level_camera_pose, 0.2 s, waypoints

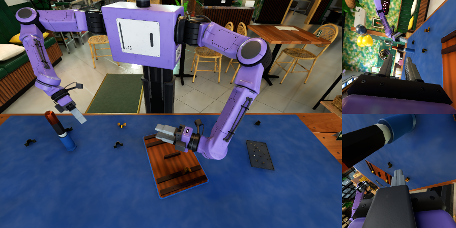R -401 526 523, 55 78 -30, -48 59 65, 0. L -34 463 404, -94 0 34, 0 100 0, 36. Base. Camera 634, 1 68 74, 100 -2 0
R400632381555578470452559565000 L491616351406500534500600500036 B500500500

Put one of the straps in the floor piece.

R398632383551581472454554571040 L490614351406505534505600498035
